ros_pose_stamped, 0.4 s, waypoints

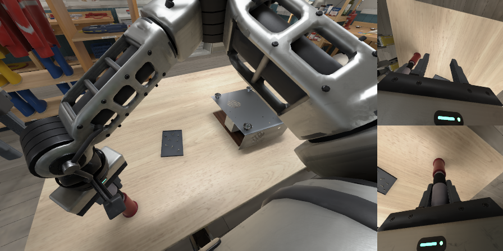R 305 78 150, 11 8 -99, -60 80 0, 31. L 440 205 269, 0 0 -100, 100 -10 0, 52. Base. Head -27 45. Camera 112 -38 501, 63 -33 -71, -46 -89 0
right_pose: {position: {x: 0.3047, y: 0.0778, z: 0.1502}, orientation: {x: -0.316, y: 0.947, z: 0.019, w: 0.063}}
right_gripper: {position: 0.0311}
left_pose: {position: {x: 0.4404, y: 0.2055, z: 0.2686}, orientation: {x: 0.741, y: 0.672, z: 0.002, w: 0.000}}
left_gripper: {position: 0.0524}
base: {forward: 0.0000, left: 0.0000, turn_left: 0.000}
head: {pan: -0.479, tilt: 0.787}

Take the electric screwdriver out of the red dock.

right_pose: {position: {x: 0.3044, y: 0.0781, z: 0.1765}, orientation: {x: -0.316, y: 0.947, z: 0.020, w: 0.063}}
right_gripper: {position: 0.0007}
left_pose: {position: {x: 0.4402, y: 0.2058, z: 0.2686}, orientation: {x: 0.740, y: 0.673, z: 0.003, w: 0.001}}
base: {forward: -0.0001, left: 0.0000, turn_left: 0.000}
